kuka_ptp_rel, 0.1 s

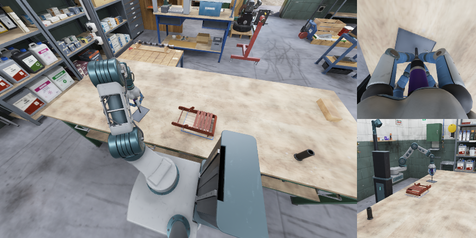R joints 20 40 33 96 0 50 67, 425 -428 113, 1 -1 -100, -61 -79 0, 20, tips 0 -19 155, 19 0 155, 0 20 155, -19 0 154. Torso joints 573. Base. Head -75 54. Camera -41 92 776, 15 -57 -81, -97 -26 0

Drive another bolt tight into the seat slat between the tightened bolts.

PTP_REL {A1 -0.03, A2 -0.03, A3 0.16, A4 -0.03, A5 0.00, A6 -0.13, A7 0.06}
GRIP(4.7)
SET_thumb({thumb_x 0.0, thumb_y -1.0, thumb_z 1.0})
SET_ring({ring_x 0.0, ring_y 0.0, ring_z 1.0})
